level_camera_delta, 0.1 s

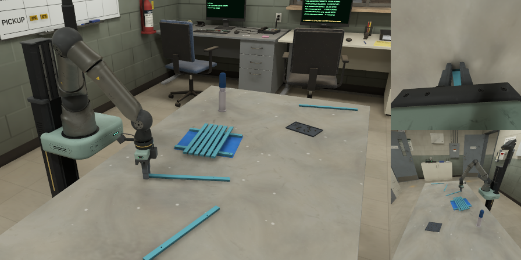R -197 712 1134, 0 100 0, 10 0 99, 17. Base. Camera 725, -1 42 91, 100 2 0

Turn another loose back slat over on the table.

R500500500500500500533
